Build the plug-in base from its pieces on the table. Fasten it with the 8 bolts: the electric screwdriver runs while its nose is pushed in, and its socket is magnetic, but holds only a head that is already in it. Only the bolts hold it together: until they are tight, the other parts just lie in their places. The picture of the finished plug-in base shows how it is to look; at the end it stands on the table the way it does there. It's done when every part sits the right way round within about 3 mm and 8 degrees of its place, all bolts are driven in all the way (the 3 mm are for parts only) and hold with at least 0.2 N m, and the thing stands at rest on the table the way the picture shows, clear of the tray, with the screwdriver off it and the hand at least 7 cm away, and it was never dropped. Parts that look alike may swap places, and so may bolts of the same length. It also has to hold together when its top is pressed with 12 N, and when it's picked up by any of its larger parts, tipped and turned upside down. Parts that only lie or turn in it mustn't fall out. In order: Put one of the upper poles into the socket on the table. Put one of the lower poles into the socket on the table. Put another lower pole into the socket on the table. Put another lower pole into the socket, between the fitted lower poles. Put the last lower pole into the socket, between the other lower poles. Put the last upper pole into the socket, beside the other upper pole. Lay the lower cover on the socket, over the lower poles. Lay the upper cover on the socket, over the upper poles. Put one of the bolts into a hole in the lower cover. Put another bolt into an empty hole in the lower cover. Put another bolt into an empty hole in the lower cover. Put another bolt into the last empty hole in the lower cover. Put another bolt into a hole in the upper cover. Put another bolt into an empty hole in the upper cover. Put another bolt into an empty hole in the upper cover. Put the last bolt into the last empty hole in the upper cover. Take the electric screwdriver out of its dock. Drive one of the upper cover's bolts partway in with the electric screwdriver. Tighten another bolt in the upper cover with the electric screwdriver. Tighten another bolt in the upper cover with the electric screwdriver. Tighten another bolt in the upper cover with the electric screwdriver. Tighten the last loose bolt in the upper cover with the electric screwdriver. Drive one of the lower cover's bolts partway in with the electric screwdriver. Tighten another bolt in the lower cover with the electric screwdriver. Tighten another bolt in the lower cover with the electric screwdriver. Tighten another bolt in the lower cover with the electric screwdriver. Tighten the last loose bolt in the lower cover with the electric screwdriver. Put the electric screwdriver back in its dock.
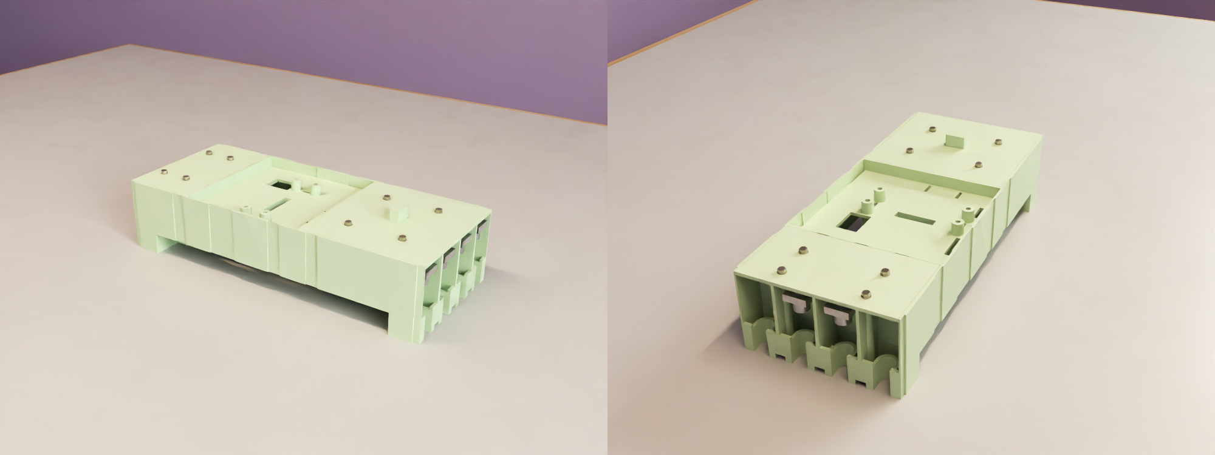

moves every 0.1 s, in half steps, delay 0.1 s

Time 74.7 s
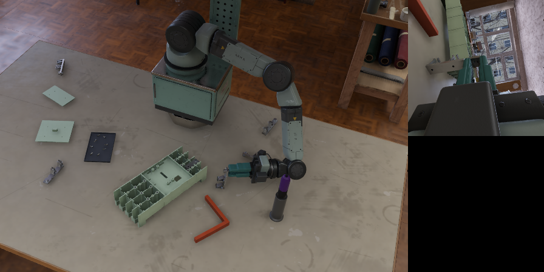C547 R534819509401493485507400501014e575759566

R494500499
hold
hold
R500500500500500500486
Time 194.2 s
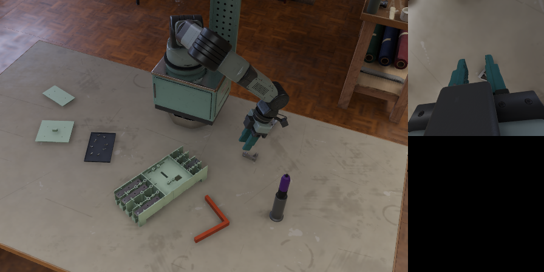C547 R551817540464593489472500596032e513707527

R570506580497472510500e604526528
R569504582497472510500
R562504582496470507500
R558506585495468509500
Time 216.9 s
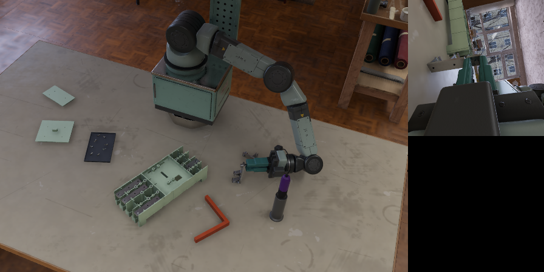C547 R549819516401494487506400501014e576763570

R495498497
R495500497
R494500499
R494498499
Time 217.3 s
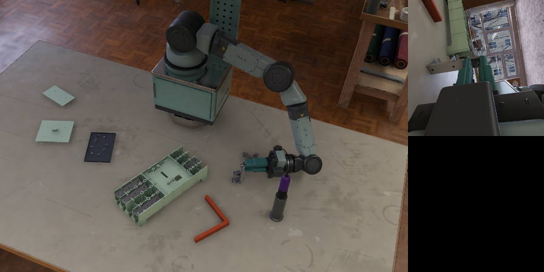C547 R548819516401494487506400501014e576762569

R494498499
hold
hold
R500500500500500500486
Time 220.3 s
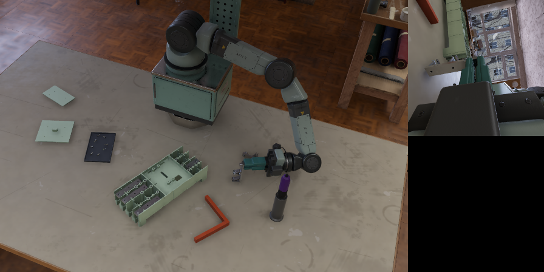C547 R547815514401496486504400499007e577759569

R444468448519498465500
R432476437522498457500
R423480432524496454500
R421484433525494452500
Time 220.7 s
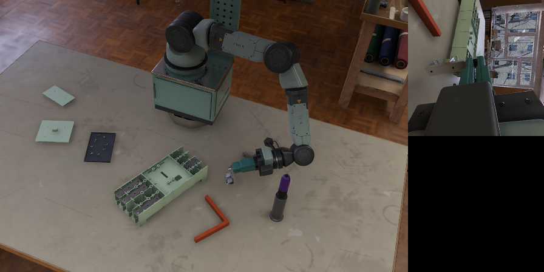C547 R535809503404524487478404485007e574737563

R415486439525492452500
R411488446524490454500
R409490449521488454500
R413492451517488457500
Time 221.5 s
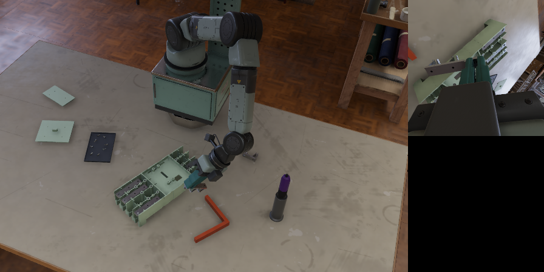C547 R497806481441580491432445452007e535698541

R402500475512486458500
R398498478512484458500
R400500483512484458500
R392504488510484457500
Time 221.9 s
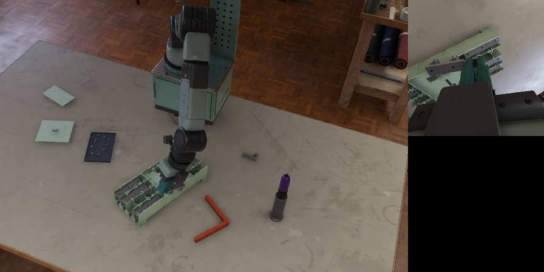C547 R477806476468595495425472440007e503691535

R405512493508486461500
R411522496506486464500
R441530499503488474500
R460534503502494485500
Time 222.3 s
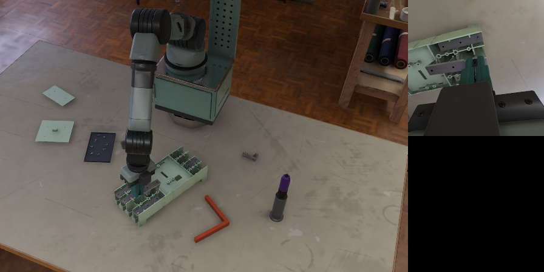C547 R457809475495600498427495432007e471695536

R486526501501498494500
R496514500
R498504499
R500500500
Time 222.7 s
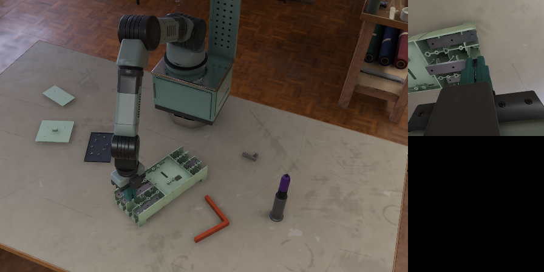C547 R454814475499600499428499431007e462700535

hold
hold
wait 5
R500502500501500498500
R500506500
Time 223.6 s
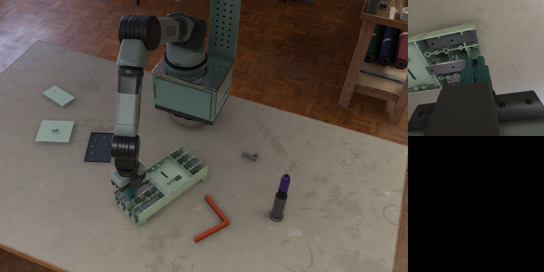C547 R454814475499600499428498431007e462700535

R502512501500500496500
R500520500497498494500
R498528499494500490500
R498530499491500488500
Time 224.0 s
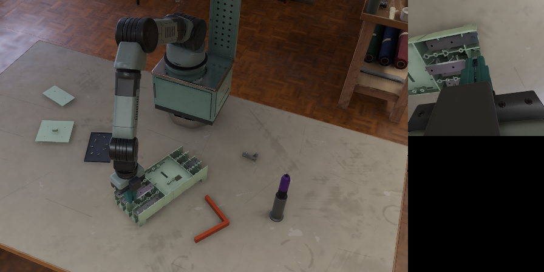C547 R454817475503600498428500430007e460702535

R500530500490500490500
R500522500492500493500
R502512501
R502506501
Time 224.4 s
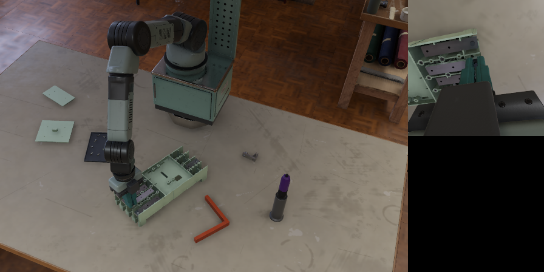C547 R454823475509599491428500430007e455705536

R503502502
R503502502
R503502502
R501502503
hold
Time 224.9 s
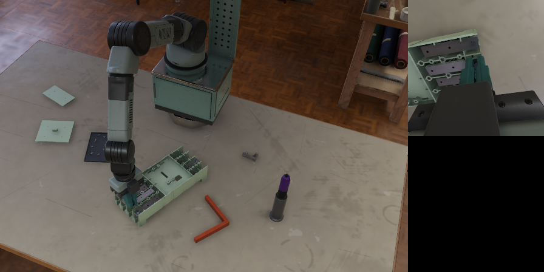C547 R454823475509599491428500430007e454705536

R498502503503500502500
R498502503506500506500
R499502502510500508500
R500502500510500508500
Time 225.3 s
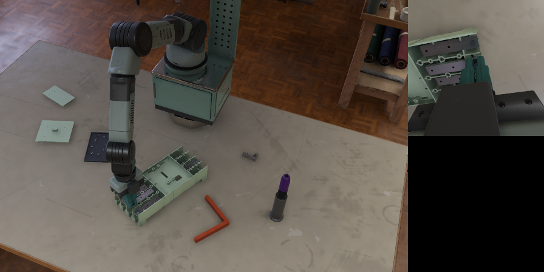C547 R454823475506600494428500430007e456705535

R500500500508500507500
R500500500506500506500
R500498500505500503500
R500500500503500502500
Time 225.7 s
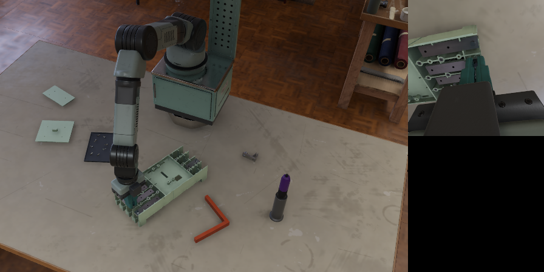C547 R454824475502600499428500430007e460706533

hold
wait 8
R501500498
R501502498
R501506498503500499500
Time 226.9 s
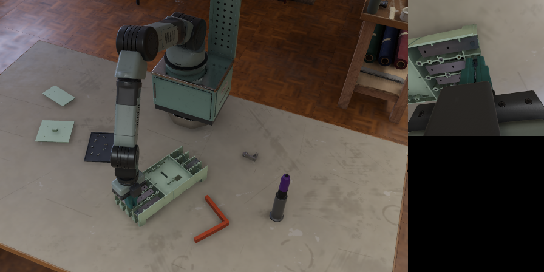C547 R454824475501600500428501430007e461707532

R500508500
R500508500
R498506499500500500514
R498504499500500500507
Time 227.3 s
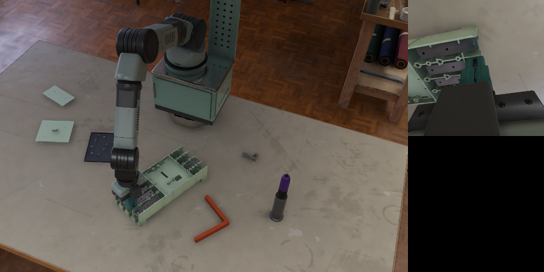C547 R454825475501600501428502430007e461708531

R499502497
hold
R500500500
hold
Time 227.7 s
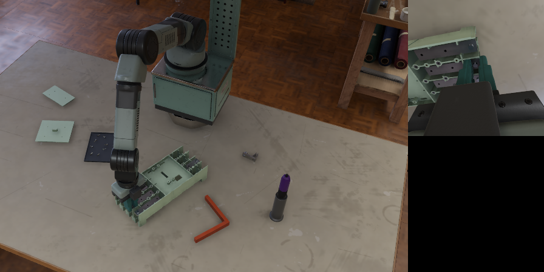C547 R454826475501600501428501430014e461709531

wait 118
R500498500
R500496500
R502484501
R507472504501500498518
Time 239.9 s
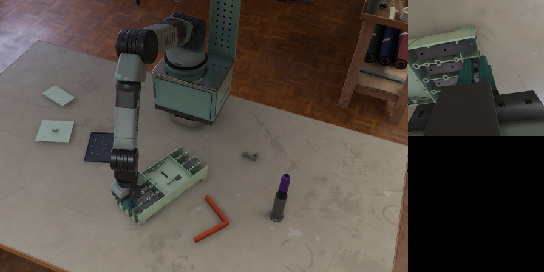C547 R454825475501600501428502430014e461709531

R526468510501498498500
R550470517
R578476528499496497500
R595482539500494496500
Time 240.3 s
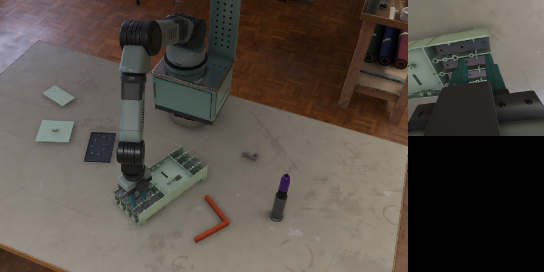C547 R461819477502600501429502430032e463703533

R603492546500494496500
R604500547500494496500
R601504549498496495500
R599502553498496495500
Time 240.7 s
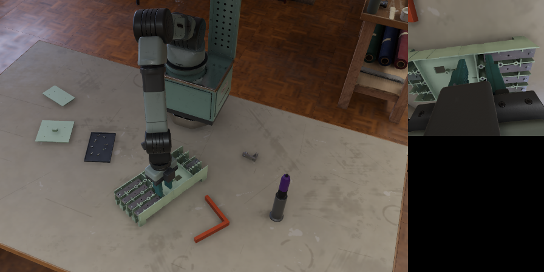C547 R482817487505600501432504426032e472695535

R599504557500494496500
R598506559500494496500
R594508562498494495500
R589506561498494495500
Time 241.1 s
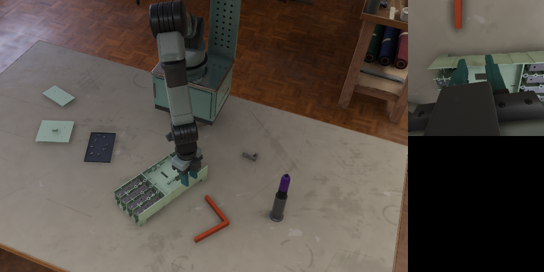C547 R503818499508600500435506424032e483690537

R587508567500494496500
R583508569500494496500
R582510571498494495500
R580514570498494495500
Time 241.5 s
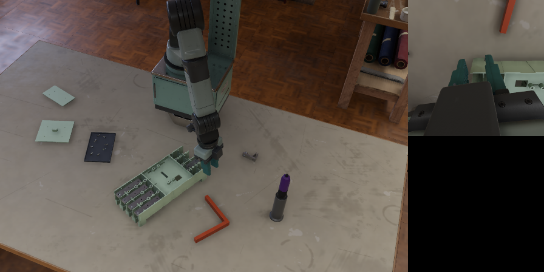C547 R521820513512599500439507421032e495686538

R578514573498494495500
R576514577498494495500
R574514580498496495500
R575518583498494495500
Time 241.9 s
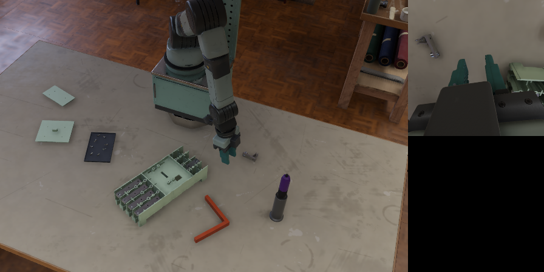C547 R537823528516599499443508419032e509686540

R565524580498494495500
R558532573
R540536552499496497500
R525538530
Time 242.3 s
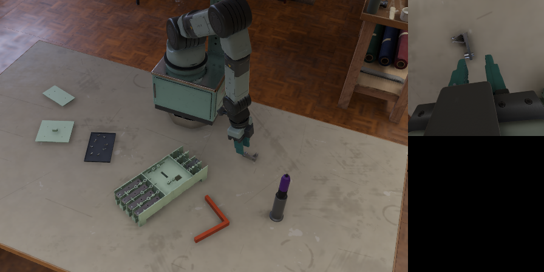C547 R551828544518598499445509417032e526689543

R511528513
R505516503
hold
hold
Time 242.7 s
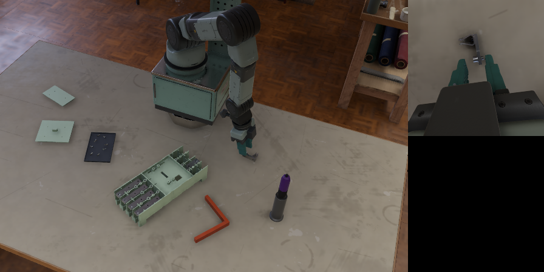C547 R553834547519598499446509416032e533695542

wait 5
R498502499
R497504498
R497508496
R499512497
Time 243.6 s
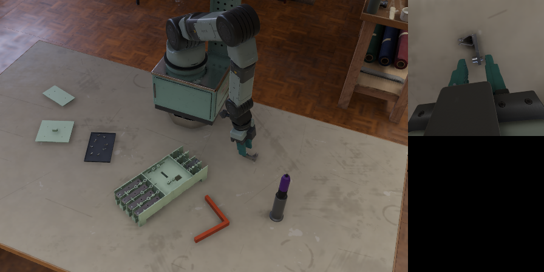C547 R552834547519598499446509416032e532695542

R503516499
R503518499
R503518499
R502518501
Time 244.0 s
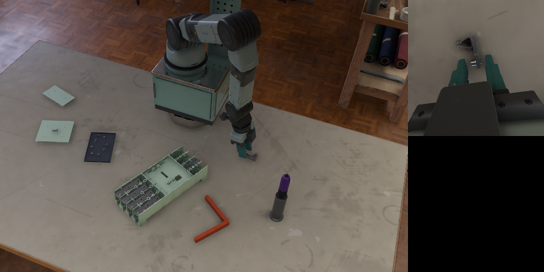C547 R553837546519598499446509416032e534698540

R502514501
R500508500
hold
hold
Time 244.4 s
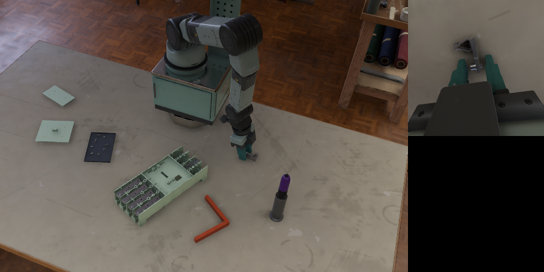C547 R553840546519598499446509416032e535701539

R500500500498500499468
hold
R500500500500500500500
hold
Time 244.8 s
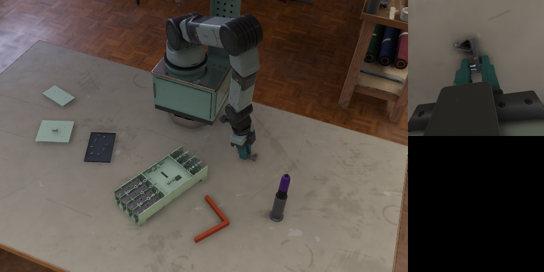C547 R553840546520598498446509416018e535701539

hold
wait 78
R500498500
R500492500
R503478499503502502500
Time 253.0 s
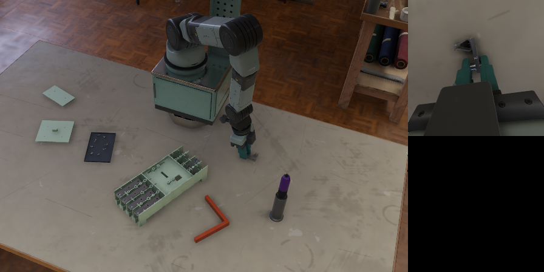C547 R553840546519598498446509416018e535701539

R503466502509504505500
R510458510523508513500
R516456520538512521500
R521462528551514528500
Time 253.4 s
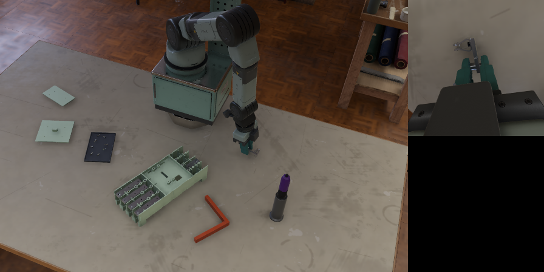C547 R554833548513599509442515420018e532695542

R526470531557516534500
R530478533557516537500
R533484532556516538500
R533488532555514542500
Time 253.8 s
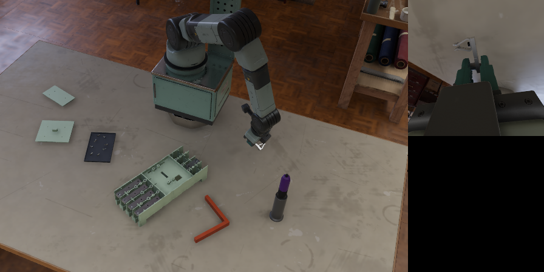C547 R559827554492589546428527436018e534698540

R531488531554512544500
R529490530553510545500
R527494529552510547500
R525500530550508546500
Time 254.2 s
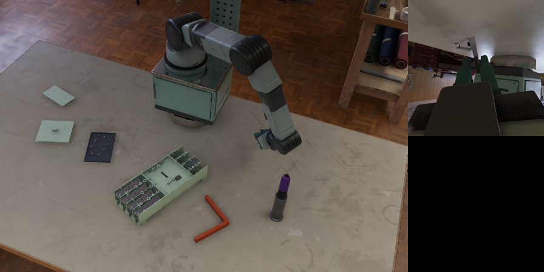C547 R566824560473559576415522452018e544717536

R525508530548506545500
R520518525540504539500
R514524519530502528500
R508526511516500516500
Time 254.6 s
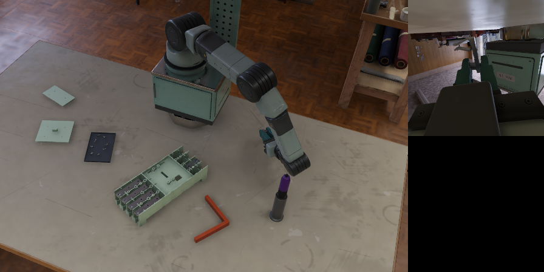C547 R571826565464524590408509461018e551743536

R503522506508500507500
R502514501
R500506500
R498502499
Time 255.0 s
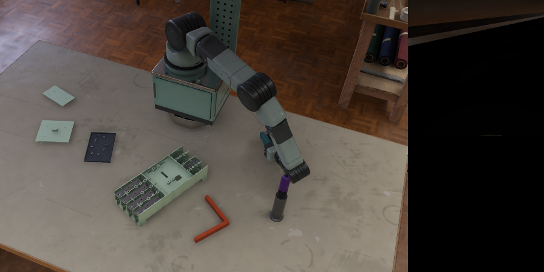C547 R571830566463517591408507461018e553754538

hold
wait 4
R500500500500500500526
hold
hold
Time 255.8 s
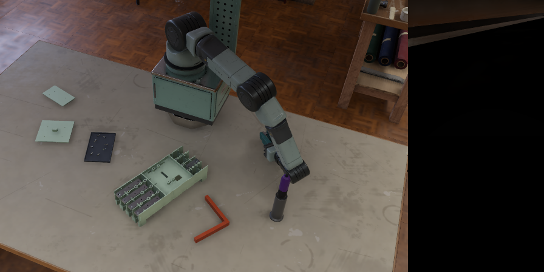C547 R571830566463517591408507461018e552754537

hold
hold
hold
hold
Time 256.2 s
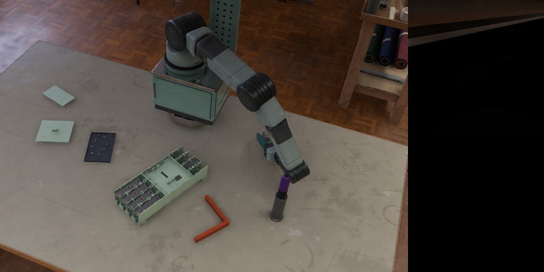C547 R571830566463517591408507461044e552754537

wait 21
R500498500500502500500
R500492500499510502500
R501482498499526502500
R501474498499542502500
R498474499499554502500e439440457
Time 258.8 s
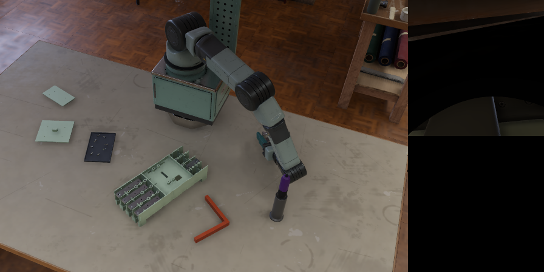C547 R571828566471517594405506469044e550751535

R497480498498562503500
R496488495498568503500
R497494494499568502500
R497500494499568502500
